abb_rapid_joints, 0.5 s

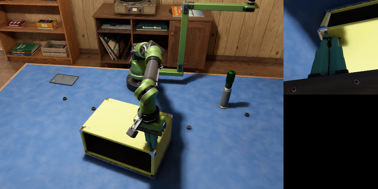R joints -22 60 -42 36 5 112 161, 574 119 164, -1 10 -100, -31 -95 -9, 6. Camera 1140 166 814, -78 -11 -61, -13 99 -1
MoveAbsJ [-22.0,60.1,-41.6,36.3,4.6,111.7,160.7], vmax, fine, tool0;
g_MoveTo 5.9;

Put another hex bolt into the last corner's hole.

MoveAbsJ [-21.9,60.0,-41.7,35.9,4.4,112.2,160.7], vmax, fine, tool0;
g_MoveTo 0.5;
